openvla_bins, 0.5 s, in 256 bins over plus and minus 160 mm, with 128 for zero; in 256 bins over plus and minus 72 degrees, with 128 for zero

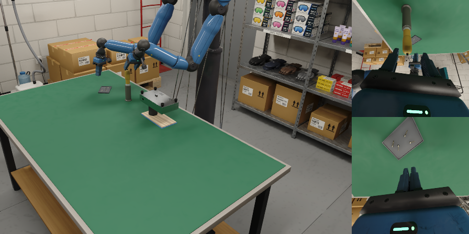R -554 -309 2297, -22 88 42, -40 32 -86, 7. L -288 -314 2038, -45 45 77, -84 9 -54, 60. Base. Camera 965, 3 -88 -48

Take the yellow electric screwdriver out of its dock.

119 147 138 133 129 109 24 117 131 146 135 136 118 162 128 128 128
